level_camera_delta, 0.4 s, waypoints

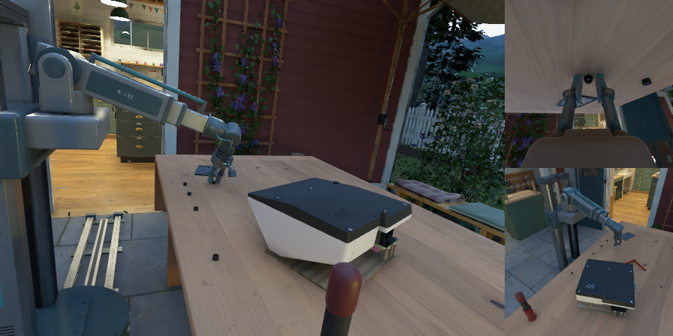R -119 381 1155, -26 89 37, -82 0 -58, 23. Base. Camera 1163, 3 26 96, 100 -10 0

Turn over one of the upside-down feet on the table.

R497498503455500468500 B500500500
